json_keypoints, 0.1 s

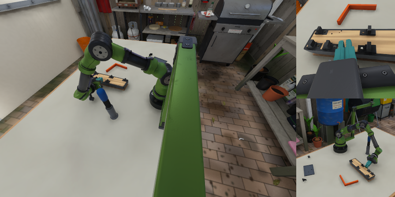R 460 -34 63, 16 -93 -34, -99 -17 0, 5. Camera -3 427 540, 14 -60 -78, -97 -23 0
{"arm": {"points": [440.9, 77.5, 103.6, 472.1, -31.6, 62.6, 447.7, -35.8, 62.6]}}

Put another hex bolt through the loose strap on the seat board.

{"arm": {"points": [440.9, 77.5, 107.6, 471.8, -31.7, 66.6, 448.0, -35.7, 66.6]}}
